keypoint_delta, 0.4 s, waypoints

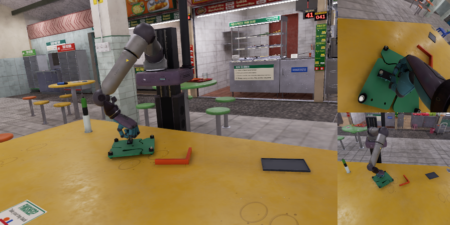R -217 382 1190, -8 99 12, 99 9 -6, 0, tips 17 35 106, 19 55 108, 7 43 71, -10 41 63, -21 39 57. Base. Camera 421, -2 22 98, 100 8 0

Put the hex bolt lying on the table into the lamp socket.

R486500500524502500524498500t500501500i500499499m500500500r500500500l500500500 B500500500
